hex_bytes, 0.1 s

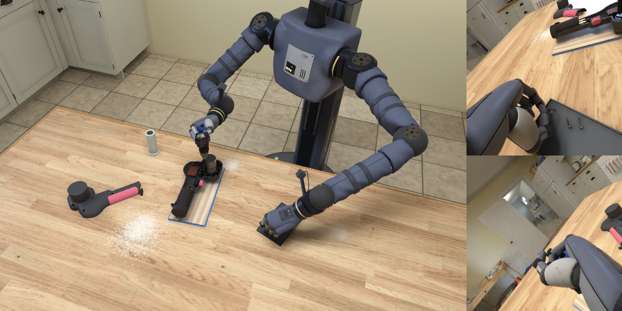R -82 771 832, 24 7 -97, -97 -5 -25, 0, tips 35 65 102, 20 39 68, 5 37 69, -9 31 65, -21 29 65. L 128 992 672, -14 98 16, 96 9 28, 0, tips 18 -39 106, 20 -51 108, 7 -45 63, -10 -42 56, -22 -42 51. Base. Camera 1016, 0 70 71, 100 0 0

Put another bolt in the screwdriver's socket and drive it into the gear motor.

7FF7FF7FA800800800FFF800800800800800800800800800800800800800800800800800800800800800FFF800800800800800800800800800800800800800800800800800800
